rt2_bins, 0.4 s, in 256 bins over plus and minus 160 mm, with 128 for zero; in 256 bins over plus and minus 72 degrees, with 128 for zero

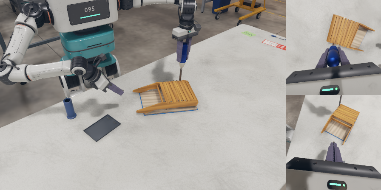R 424 2 123, 0 64 -77, 100 0 0, 2. L 435 360 207, 1 0 -100, 6 -100 0, 37. Base. Camera 1227 -339 809, -67 39 -63, 51 86 0

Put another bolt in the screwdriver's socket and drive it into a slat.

0 128 128 128 128 128 128 255 127 129 133 128 128 131 201 128 128 128
